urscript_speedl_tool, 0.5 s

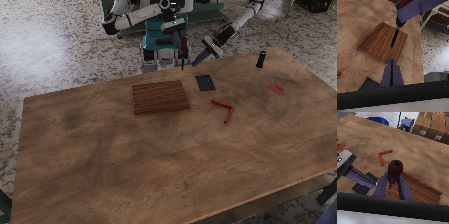R 87 669 1137, 40 71 -58, -82 0 -57, 29. L 152 784 1186, -72 65 -26, -58 -35 73, 3. Base. Camera 1693, 0 70 71, 100 0 0

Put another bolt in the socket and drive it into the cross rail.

speedl(in_tool([0.000, 0.000, 0.000, 0.00, 0.00, 0.00]), a=5) # right
rq_move(253) # right
speedl(in_tool([0.032, -0.003, 0.049, -0.19, 0.52, 0.43]), a=5) # left
rq_move(244) # left
set_base([0.000, 0.000, 0.000])
